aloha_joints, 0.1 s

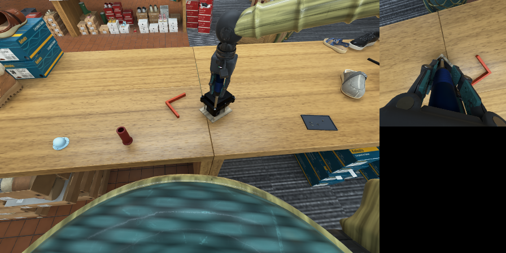R joints 127 35 56 117 -68 -68 -90, 638 -86 221, 2 1 -100, 36 93 1, 32. Torso joints 575. Base. Camera 123 4 654, 59 3 -81, 6 -100 0
[2.216, 0.614, 0.981, 2.041, -1.183, -1.186, -1.569, 0.28, 0.575, 0.000, 0.000, 0.000]

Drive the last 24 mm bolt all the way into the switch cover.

[2.209, 0.616, 0.980, 2.043, -1.186, -1.174, -1.569, 0.00, 0.575, 0.000, 0.000, 0.000]
